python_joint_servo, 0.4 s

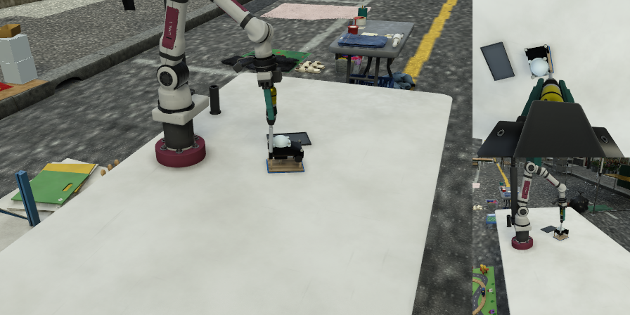R joints 0 5 121 -11 53 -25, 332 10 963, 13 3 -99, 17 -99 -1, 31. Camera 815 -1242 1535, -39 79 -47, 91 42 -4
arm.servo_j([-0.007, 0.089, 2.119, -0.200, 0.933, -0.441])
arm.gripper.move(0.031)

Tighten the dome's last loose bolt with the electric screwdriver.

arm.servo_j([-0.022, 0.017, 2.031, -0.271, 1.113, -0.468])
arm.gripper.move(0.000)
